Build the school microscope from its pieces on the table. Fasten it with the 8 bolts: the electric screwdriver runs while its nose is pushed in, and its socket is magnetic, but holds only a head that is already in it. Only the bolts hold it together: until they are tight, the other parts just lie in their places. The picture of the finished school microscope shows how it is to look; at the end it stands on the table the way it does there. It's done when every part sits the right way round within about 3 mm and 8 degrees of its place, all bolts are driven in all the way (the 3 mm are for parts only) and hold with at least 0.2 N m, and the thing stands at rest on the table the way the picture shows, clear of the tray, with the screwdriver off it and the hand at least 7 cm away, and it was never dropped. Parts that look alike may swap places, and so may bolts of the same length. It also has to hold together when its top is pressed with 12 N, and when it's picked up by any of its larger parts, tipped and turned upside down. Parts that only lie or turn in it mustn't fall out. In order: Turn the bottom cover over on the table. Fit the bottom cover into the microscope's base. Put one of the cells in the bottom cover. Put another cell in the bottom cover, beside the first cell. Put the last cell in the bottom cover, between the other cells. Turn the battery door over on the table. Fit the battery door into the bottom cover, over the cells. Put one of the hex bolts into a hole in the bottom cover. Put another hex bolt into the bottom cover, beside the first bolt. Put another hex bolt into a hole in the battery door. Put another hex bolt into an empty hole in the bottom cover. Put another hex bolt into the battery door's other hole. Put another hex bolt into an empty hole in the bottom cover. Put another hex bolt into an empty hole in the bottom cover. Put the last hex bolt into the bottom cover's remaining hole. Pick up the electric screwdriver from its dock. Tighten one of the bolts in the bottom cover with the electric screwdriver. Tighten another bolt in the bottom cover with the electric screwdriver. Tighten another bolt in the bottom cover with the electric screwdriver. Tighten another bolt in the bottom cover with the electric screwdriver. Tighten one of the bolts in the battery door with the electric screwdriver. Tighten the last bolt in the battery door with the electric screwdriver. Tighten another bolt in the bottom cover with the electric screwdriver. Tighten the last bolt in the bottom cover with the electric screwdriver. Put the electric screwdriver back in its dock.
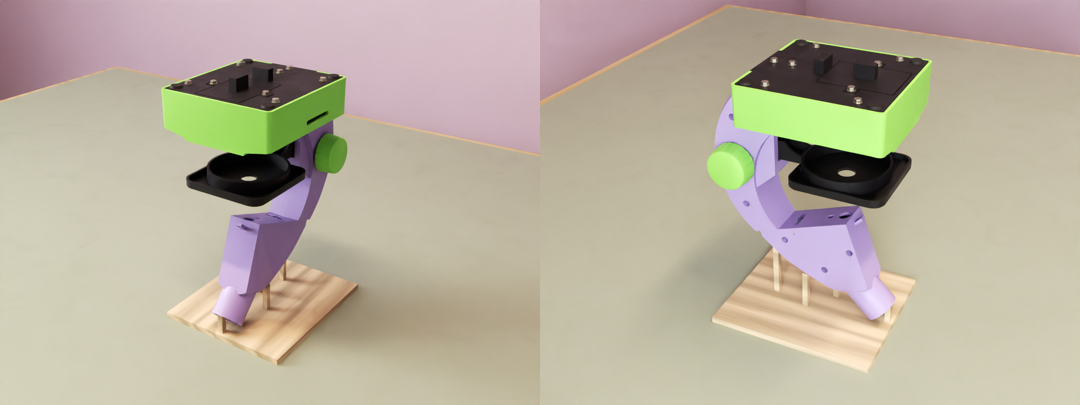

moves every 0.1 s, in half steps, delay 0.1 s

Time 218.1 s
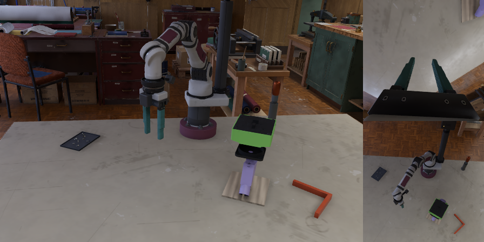C524 R479618489502600500574499433047

R406530544499514503500
R405530546499514503504
R405532553501516502500
R407532556501516502505
R413532560501514502500
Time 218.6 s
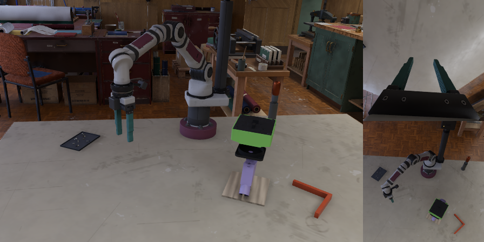C524 R455626501502600499564498423060

R416532563501514502504
R420532566501514502500
R420530570501514502504
R424530575501514502500
R425528579501516502504
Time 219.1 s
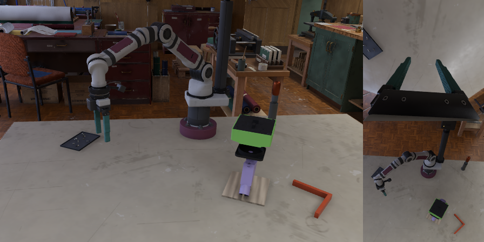C524 R434634518501600499554498416068

R433528580501514502500
R436530583501514502504
R439532586501514502500
R443532589501514502503
R446532591503514501500
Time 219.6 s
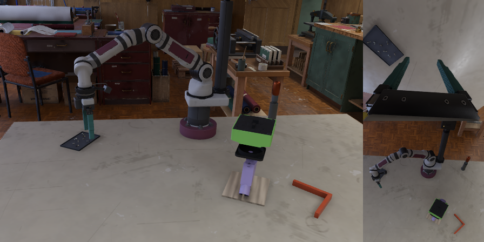C524 R417642539501600498543498410079

R449532592503516501500
R452532593501516502500
R457530596501514502500
R463528590501512502500
R471524578503512501500
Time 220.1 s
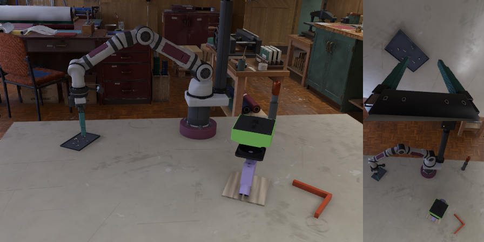C524 R405650563501600498531498405079

R478518560
R485510541500506500500
R492504521
R497502508
R500500500503500501500
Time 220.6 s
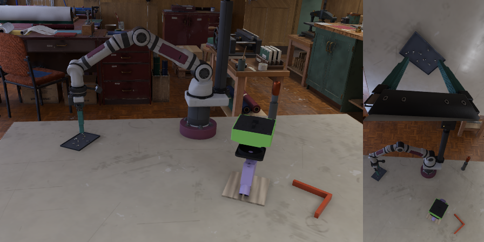C524 R400654575501600498525498403079

hold
hold
hold
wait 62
R498504496500498500494
R498508490500492500500
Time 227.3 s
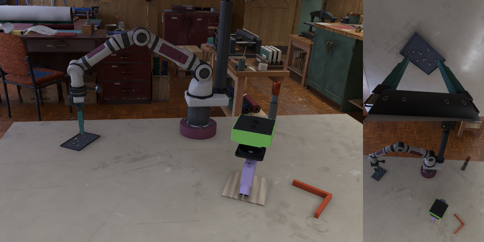C524 R400654575500600499525499403079

R498516481500484500475
R500526470500474500500
R499532463498468501475
R497534460498464501500
R497528464500468500487
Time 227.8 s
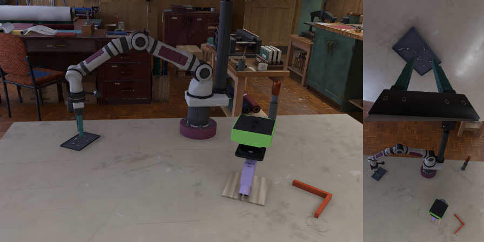C524 R400659569501600499541499409039

R499520472500476500500
R499512483498486501500
R499506492
hold
hold
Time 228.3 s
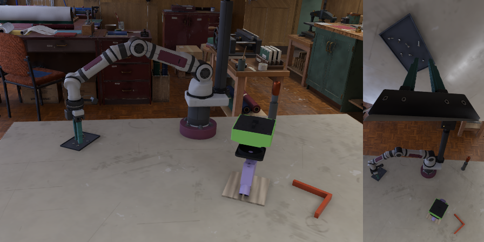C524 R400663563501600499557499418026

hold
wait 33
R500504500501500502494
R500510500
R500516500502500499488
R500520500
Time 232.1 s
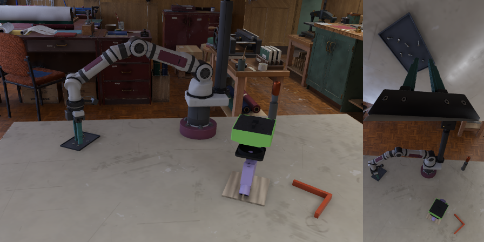C524 R399664563500600499557499418020

R500516500
R500508500
hold
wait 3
R500502500
R500504500
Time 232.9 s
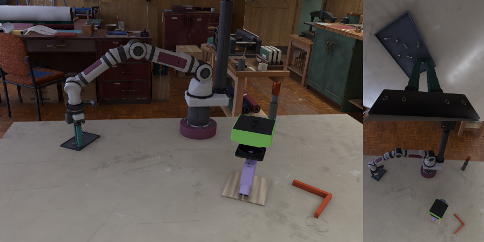C524 R399667563500600500557499418014

R500506500
R500506500
R500506500
R500506500
R500508500
R500500500
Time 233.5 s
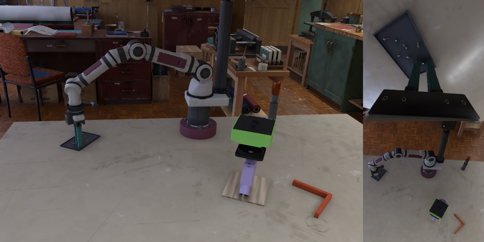C524 R400668563501600500557499418014

hold
hold
hold
hold
hold
hold
R500500500500500500486
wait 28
R500496500
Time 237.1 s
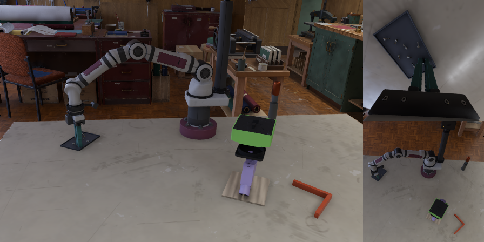C524 R400668563501600500557499418006

R500490500
R504482494498502501500
R509474485
R517466469496502500500
R527462451490504498500
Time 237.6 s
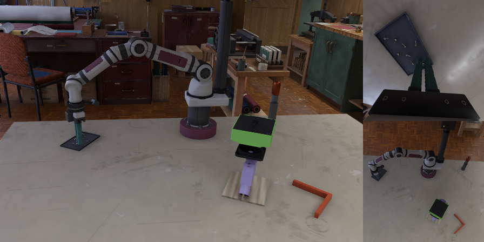C524 R401664561500600499556499417006

R536462434485506496500
R546464421482508495500
R553466413482508493500
R559464411481510491500
R564464413480510489500
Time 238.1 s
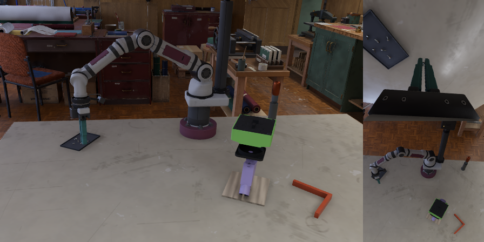C524 R412655542502599486551487415006

R568464417481508487500
R573464422482506484500
R574462424481508482500
R578462424483508481500
R581462427485508480500
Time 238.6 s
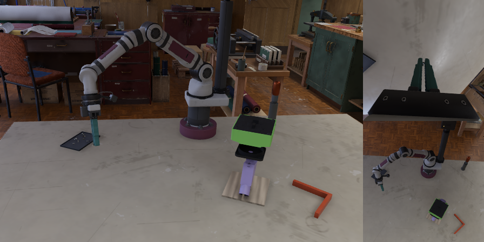C524 R430645521512595470541468415006

R586462432486506478500
R588462437487506475500
R591460443489506474500
R592460446489504474500
R596460449491504474500
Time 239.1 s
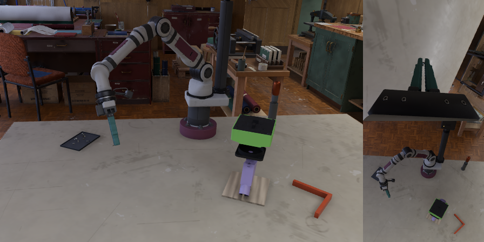C524 R452635505527588460529453416006

R596460451493504470500
R599460456495504469500
R599460463497502469500
R601458466499502468500
R603458470501500467500
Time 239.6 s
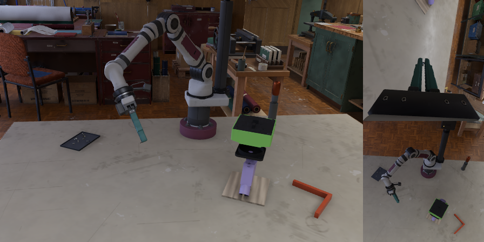C524 R478625494545577455513445418006

R605458476503500466500
R606456482506498464500
R605456486509498466500
R605456491509496466500
R607456494511496465500
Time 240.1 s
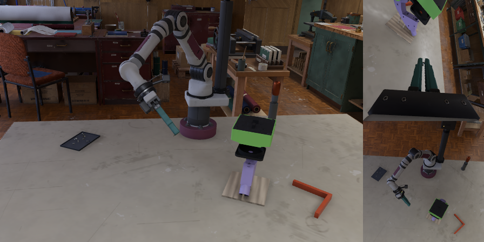C524 R505614489565564459498448415006

R607456499515496465500
R607456505518494466500
R605454510520492465500
R604456518521490464500
R604458522522490466500
